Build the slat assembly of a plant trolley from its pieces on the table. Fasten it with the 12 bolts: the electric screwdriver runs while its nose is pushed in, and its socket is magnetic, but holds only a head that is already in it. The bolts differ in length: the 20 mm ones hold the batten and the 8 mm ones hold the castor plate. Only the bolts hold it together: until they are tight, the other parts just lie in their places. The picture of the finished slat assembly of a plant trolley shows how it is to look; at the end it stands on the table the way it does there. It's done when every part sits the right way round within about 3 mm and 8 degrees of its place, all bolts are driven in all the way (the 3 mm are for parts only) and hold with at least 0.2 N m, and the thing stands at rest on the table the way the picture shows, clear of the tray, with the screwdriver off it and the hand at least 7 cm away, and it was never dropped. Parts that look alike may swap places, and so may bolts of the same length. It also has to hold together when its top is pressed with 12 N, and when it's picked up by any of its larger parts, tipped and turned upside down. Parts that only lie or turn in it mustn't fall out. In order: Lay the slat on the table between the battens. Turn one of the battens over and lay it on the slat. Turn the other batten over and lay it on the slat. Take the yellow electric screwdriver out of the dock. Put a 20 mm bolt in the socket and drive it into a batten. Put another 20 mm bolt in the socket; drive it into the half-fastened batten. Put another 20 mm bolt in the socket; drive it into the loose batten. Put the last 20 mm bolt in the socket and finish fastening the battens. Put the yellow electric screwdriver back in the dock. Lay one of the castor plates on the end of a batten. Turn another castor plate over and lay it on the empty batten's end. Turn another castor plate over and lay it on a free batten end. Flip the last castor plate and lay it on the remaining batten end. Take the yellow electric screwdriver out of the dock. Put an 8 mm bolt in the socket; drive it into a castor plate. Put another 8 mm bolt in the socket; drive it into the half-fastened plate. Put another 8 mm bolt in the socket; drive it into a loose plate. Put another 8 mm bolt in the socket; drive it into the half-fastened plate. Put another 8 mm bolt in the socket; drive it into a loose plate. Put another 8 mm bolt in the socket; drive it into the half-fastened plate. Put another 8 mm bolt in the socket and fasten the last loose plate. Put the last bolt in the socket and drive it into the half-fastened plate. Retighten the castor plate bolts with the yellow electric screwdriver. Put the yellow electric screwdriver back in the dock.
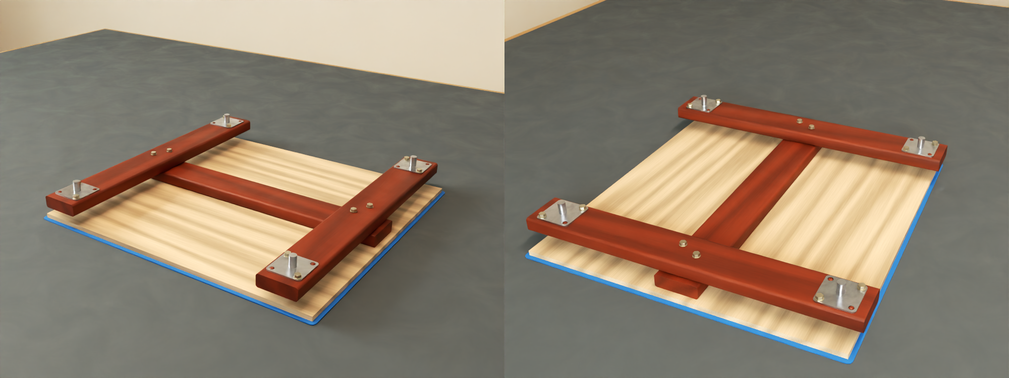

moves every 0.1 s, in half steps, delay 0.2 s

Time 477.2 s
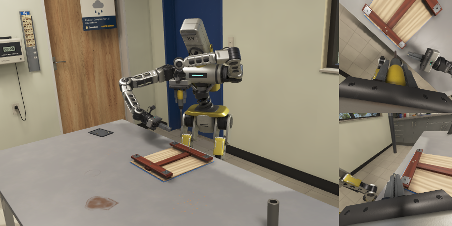C517 R493670721586536465466491407002e423618801 L507628715500600499408500538034e579567718

R532492476503504488500
R513496491501502494500
R503498498
hold
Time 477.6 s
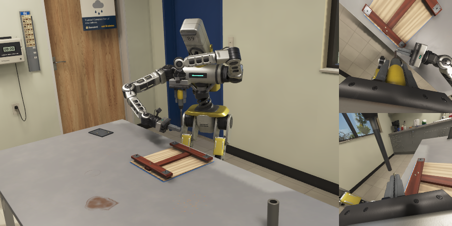C517 R506667713590523463462500408002e428625793 L507628715500600499408500538034e579567718

R500500500
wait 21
L499502496
L498504487
L496506488
